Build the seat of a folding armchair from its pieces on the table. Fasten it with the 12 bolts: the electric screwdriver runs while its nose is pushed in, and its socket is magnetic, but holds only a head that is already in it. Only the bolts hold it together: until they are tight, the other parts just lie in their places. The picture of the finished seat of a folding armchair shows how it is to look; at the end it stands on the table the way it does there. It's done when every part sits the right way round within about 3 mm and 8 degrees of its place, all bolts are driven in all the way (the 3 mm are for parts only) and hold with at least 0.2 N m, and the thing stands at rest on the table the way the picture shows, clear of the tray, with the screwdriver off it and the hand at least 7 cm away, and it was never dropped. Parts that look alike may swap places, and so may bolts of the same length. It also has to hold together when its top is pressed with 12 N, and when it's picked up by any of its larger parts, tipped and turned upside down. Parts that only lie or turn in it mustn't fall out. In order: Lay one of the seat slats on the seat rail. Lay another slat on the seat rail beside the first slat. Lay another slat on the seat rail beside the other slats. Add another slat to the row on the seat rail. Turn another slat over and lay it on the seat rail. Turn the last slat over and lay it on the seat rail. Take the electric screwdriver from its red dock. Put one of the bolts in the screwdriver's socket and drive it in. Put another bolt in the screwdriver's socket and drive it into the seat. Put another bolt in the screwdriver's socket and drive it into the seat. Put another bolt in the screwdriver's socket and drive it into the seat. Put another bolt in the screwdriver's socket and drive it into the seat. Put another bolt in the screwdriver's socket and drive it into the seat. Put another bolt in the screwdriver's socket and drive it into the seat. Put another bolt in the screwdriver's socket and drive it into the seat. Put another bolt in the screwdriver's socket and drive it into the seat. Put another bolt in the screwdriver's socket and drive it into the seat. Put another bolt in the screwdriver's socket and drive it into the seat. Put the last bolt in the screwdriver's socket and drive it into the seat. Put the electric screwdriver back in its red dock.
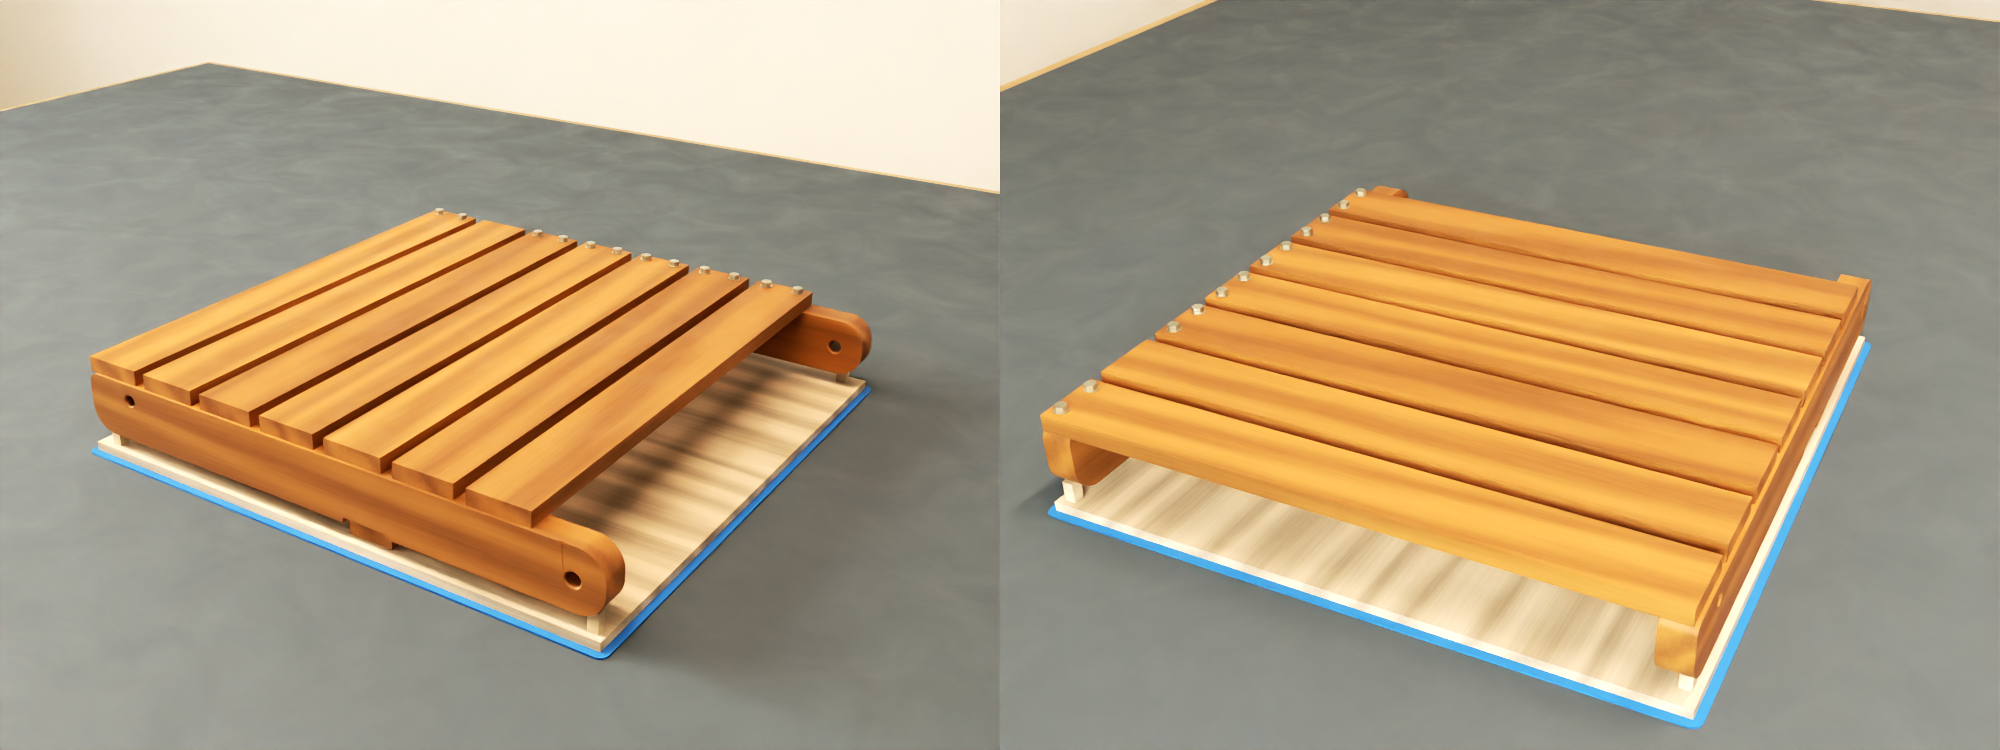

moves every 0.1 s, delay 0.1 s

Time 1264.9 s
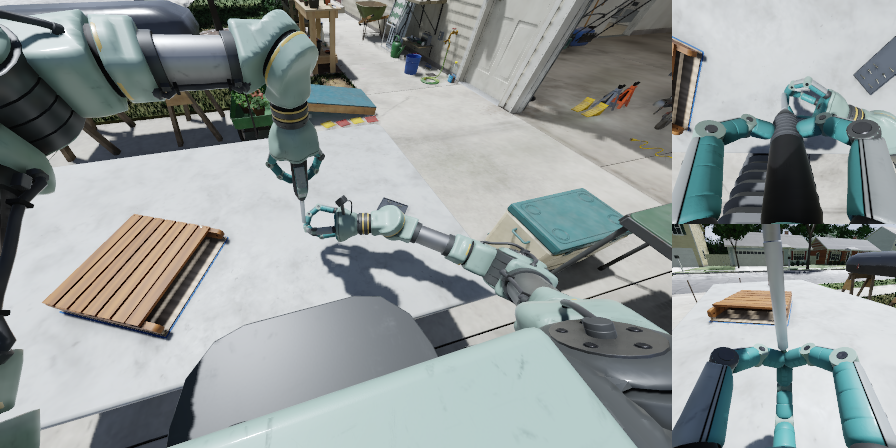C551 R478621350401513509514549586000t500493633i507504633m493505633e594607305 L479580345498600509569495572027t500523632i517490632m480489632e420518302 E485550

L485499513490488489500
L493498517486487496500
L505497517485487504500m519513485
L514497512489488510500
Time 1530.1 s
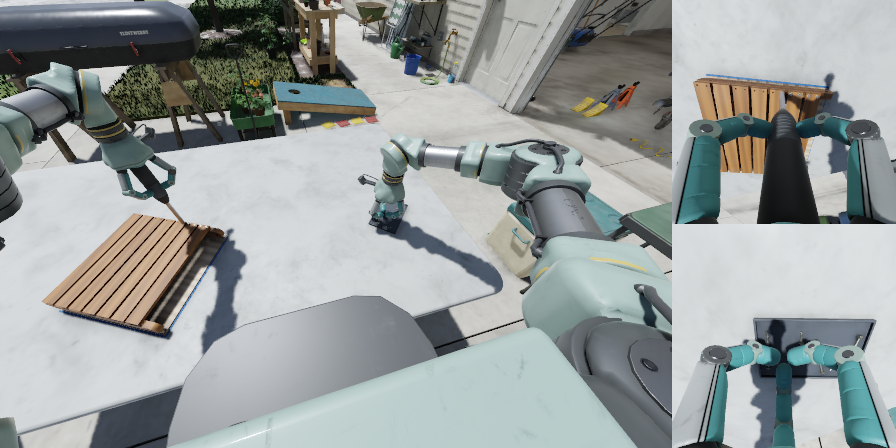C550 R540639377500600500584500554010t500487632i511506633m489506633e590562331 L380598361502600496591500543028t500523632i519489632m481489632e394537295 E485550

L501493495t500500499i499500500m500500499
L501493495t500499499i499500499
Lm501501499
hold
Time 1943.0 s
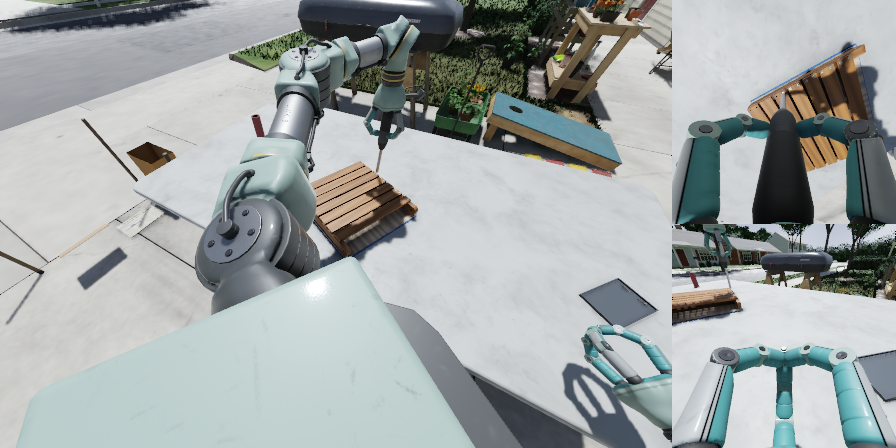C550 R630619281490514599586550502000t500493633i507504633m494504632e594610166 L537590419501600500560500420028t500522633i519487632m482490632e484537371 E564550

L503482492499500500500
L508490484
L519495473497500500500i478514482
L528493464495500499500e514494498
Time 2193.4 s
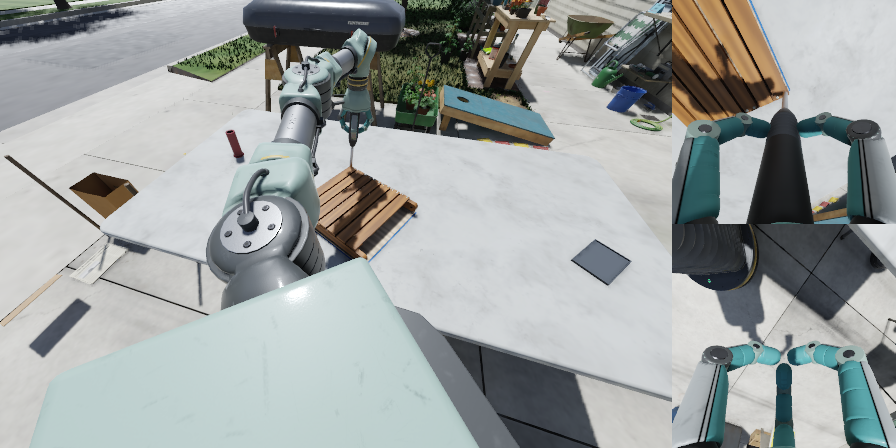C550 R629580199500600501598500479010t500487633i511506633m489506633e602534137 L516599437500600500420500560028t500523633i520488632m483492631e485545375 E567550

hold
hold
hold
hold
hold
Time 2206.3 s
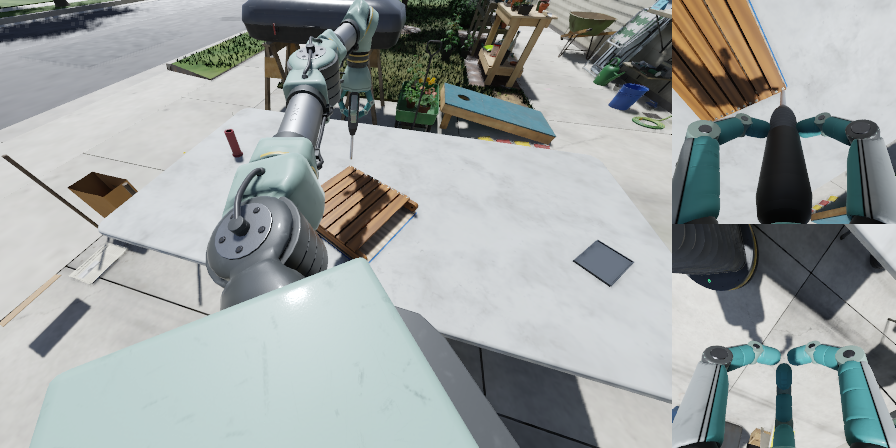C550 R629579198500600500598500479010t500487633i511506633m489506633e601533134 L515586437500600499420500560028t500523633i520487633m483492632e489538372 E567550

hold
hold
hold
Li480512485
Lt500485490m518512486
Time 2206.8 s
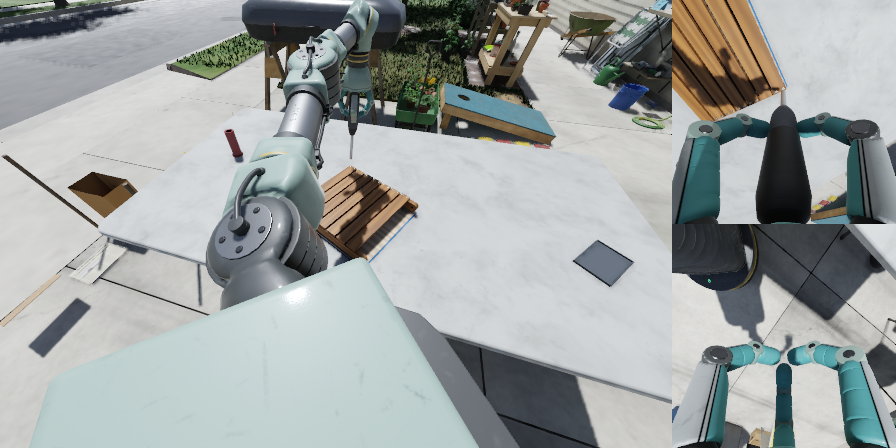C550 R629579198500600500598500479010t500487633i511506633m489506633e601533134 L515586437500600499420500560028t500523633i520487633m483492632e489538372 E567550

hold
hold
hold
hold
Li481512486m518511486
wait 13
B498502500
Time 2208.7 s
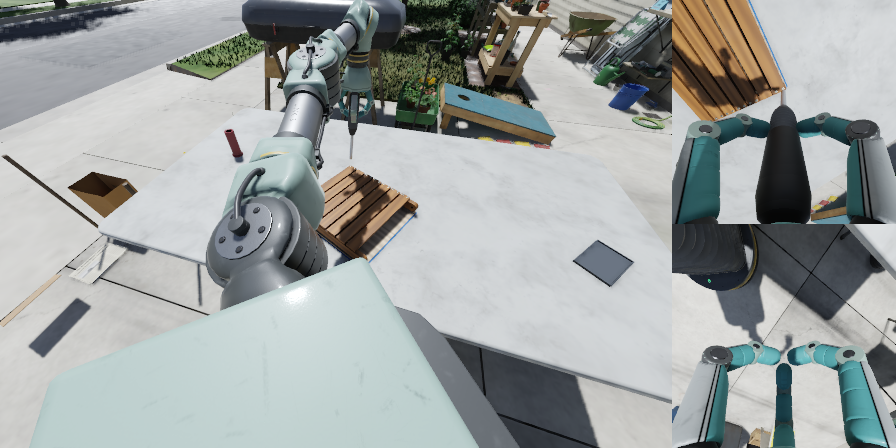C550 R629579198500600500598500479010t500487633i511506633m489506633e601533134 L515586437500600499420500560028t500523633i520487633m483492633e489538372 E567550

B493506499
B487510497
B481514496
B475519496
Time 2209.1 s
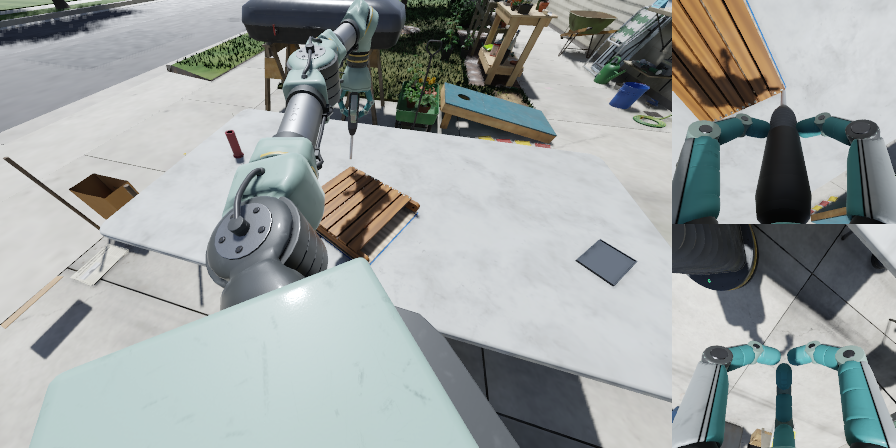C550 R628580198500600500598500479010t500487633i511506633m489506633e600533134 L514586437499600499420500560028t500523633i520487633m483492633e487538372 E566550

B470523495
B466527494
B462531493
B457534492
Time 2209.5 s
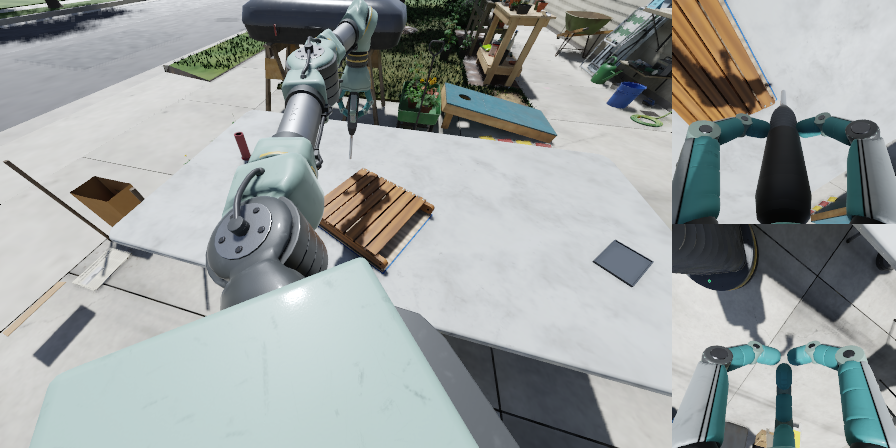C550 R629579198500600500598500479010t500487633i511506633m489506633e601533134 L514586437500600499420500560028t500523633i520487633m483492633e488538372 E567550

B454536492
B451539492
B448541491
B445543490
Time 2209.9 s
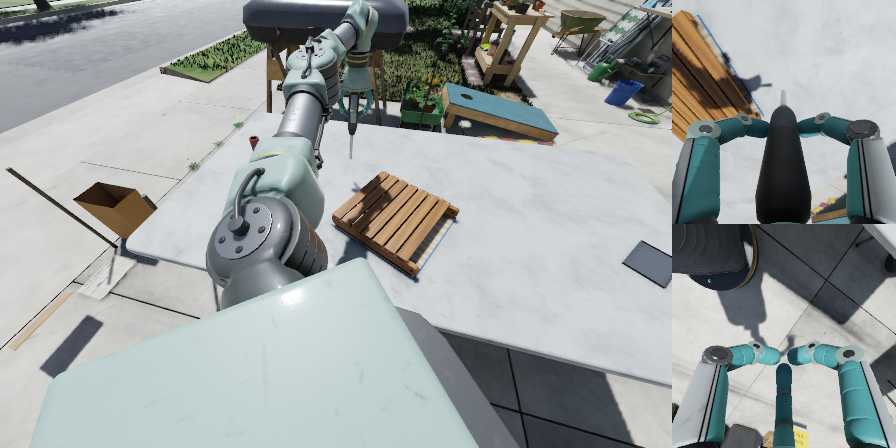C550 R629579198500600500598500479010t500487633i511506633m489506633e601533134 L514586437500600499420500560028t500523633i520487633m483492633e488538372 E567550

B444544490
B444545490
B443545490
B443545490
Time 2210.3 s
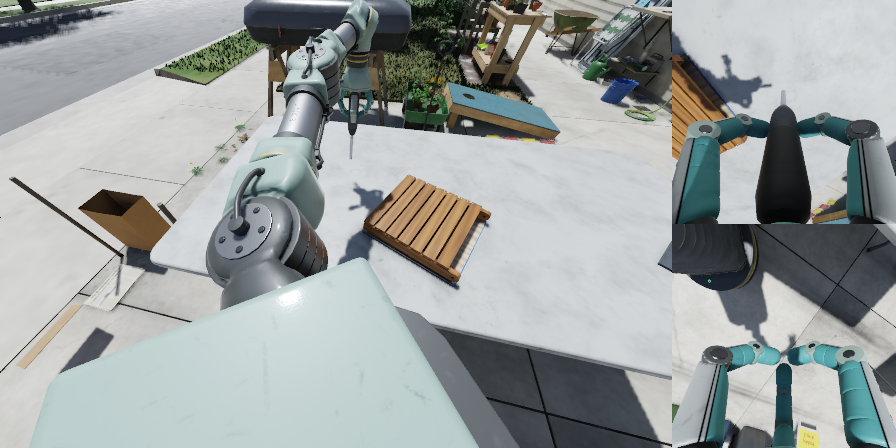C550 R629579198500600500598500479010t500487633i511506633m489506633e601533134 L515586437500600499420500560028t500523633i520487633m483492633e489538372 E567550

B444544490
B446543490
B447541490
B450540491
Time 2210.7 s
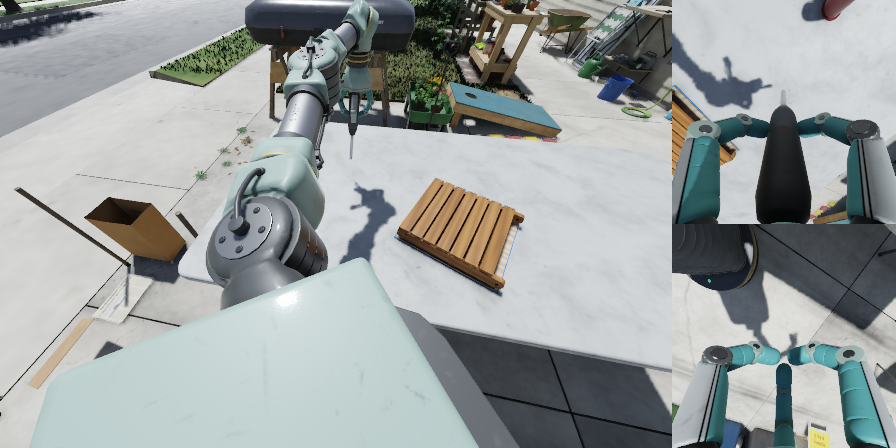C550 R629579198500600500598500479010t500487633i511506633m489506633e602533134 L515586437500600499420501560028t500523633i520487633m483492633e489538372 E567550

B453537492
B456534492
B460531493
B465528494
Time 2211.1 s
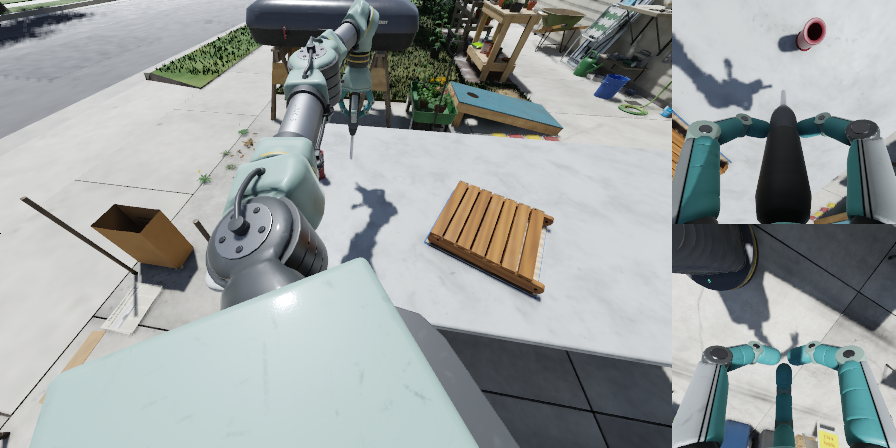C550 R630579198500600500598500479010t500487633i511506633m489506633e602533133 L515586437500600499420501560028t500523633i520487633m483492633e490538372 E567550

B469525494
B474521495
B479516496
B485511498
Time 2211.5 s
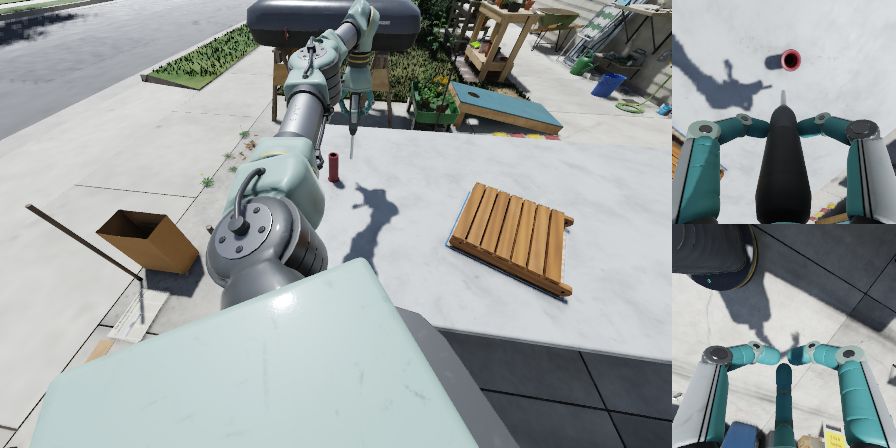C550 R630579198500600500598500479010t500487633i511506633m489506633e602533133 L515586437500600499420501560028t500523633i520487633m483492633e490538372 E567550

Lm518511485 B491507498
Li481513486
hold
hold
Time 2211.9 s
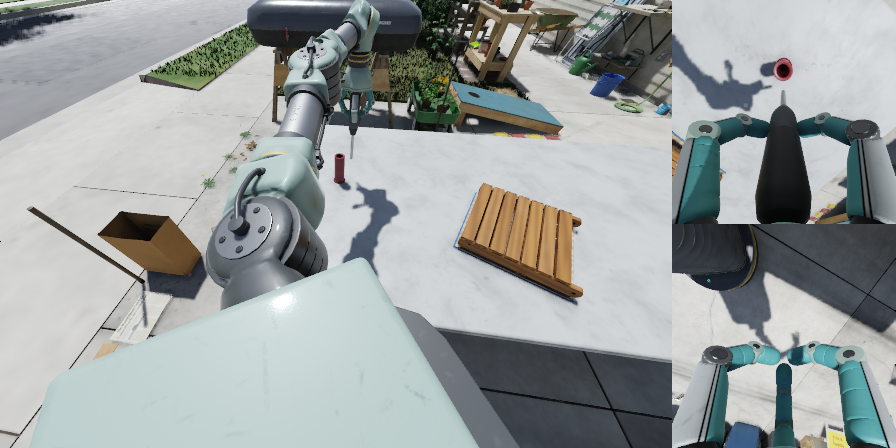C550 R630579198500600500598500479010t500487633i511506633m489506633e602533133 L516586437500600499420501560028t500523633i520487633m483492633e490538372 E567550

hold
hold
hold
hold
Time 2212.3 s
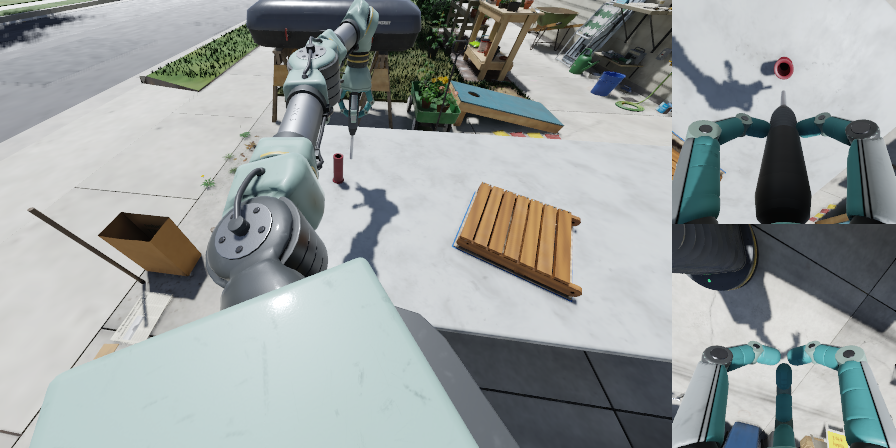C550 R629579198500600500598500479010t500487633i511506633m489506633e601533134 L515586437500600499420500560028t500523633i520487633m483492632e488538372 E567550

hold
hold
hold
hold
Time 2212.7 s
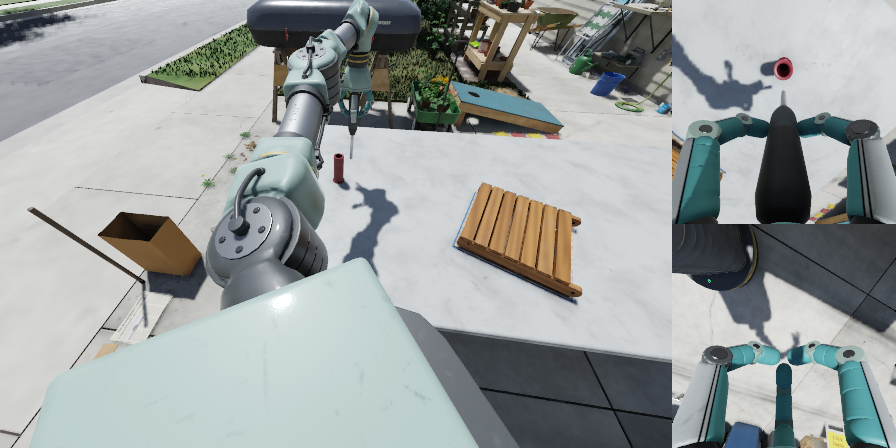C550 R629579198500600500598500479010t500487633i511506633m489506633e601533134 L515586437500600499420500560028t500523633i520487633m483492632e489538372 E567550

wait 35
Li481513485
hold
hold
hold
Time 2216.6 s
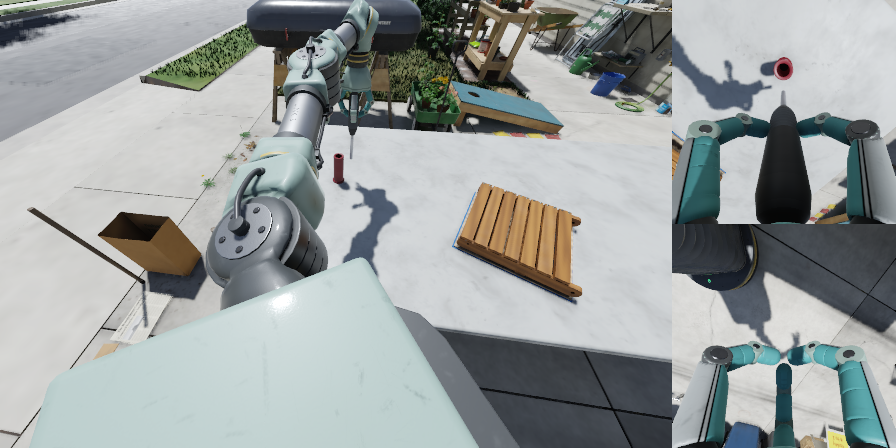C550 R629579198500600500598500479010t500487633i511506633m489506633e601533134 L515586437500600499420500560028t500523633i520487633m483492632e489538372 E567550

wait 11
L499495497
L497489496
L495479496
L492466495
L488456494501500500500
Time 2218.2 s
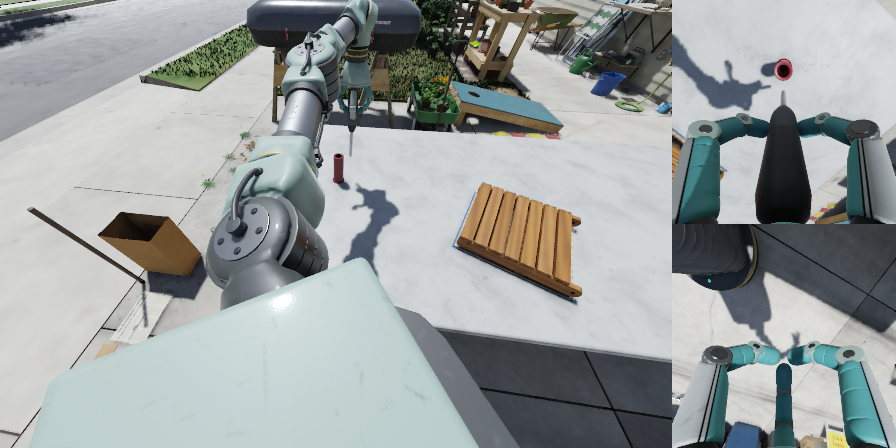C550 R629579198500600500598500479010t500487633i511506633m489506633e601533133 L514582436500600499420500560028t500523633i520487633m483492632e488536372 E567550

L483450490
L478459488501500501500
L476483488501500501500
L479506490501500501500
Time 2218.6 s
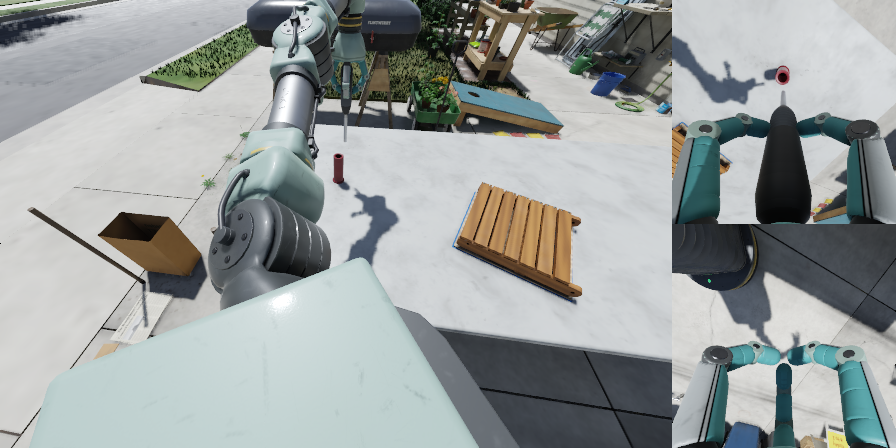C550 R629579198500600500598500479010t500487633i511506633m489506633e601533134 L507566434499600500420499560028t500523633i520487633m483492632e484528370 E567550

L487517494
L496516497
L501511498
L501505498
